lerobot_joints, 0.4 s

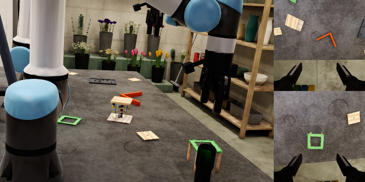R joints -14 0 114 114 90 -8, 534 -400 187, -1 0 -100, 10 99 0, 85. L joints 15 6 88 93 90 15, 539 153 322, 0 1 -100, 0 100 1, 85. Camera 67 -1169 439, 30 92 -26, 95 -28 10
{"right_j1.pos": -14.1, "right_j2.pos": 0.0, "right_j3.pos": 114.2, "right_j4.pos": 113.7, "right_j5.pos": 89.8, "right_j6.pos": -8.2, "right_grip.pos": 100, "left_j1.pos": 15.0, "left_j2.pos": 5.6, "left_j3.pos": 87.9, "left_j4.pos": 93.5, "left_j5.pos": 89.9, "left_j6.pos": 15.0, "left_grip.pos": 100}

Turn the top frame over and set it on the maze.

{"right_j1.pos": -16.2, "right_j2.pos": 4.8, "right_j3.pos": 121.6, "right_j4.pos": 126.5, "right_j5.pos": 90.2, "right_j6.pos": -8.6, "right_grip.pos": 100, "left_j1.pos": 15.0, "left_j2.pos": 5.6, "left_j3.pos": 87.8, "left_j4.pos": 93.4, "left_j5.pos": 90.0, "left_j6.pos": 15.0, "left_grip.pos": 100}
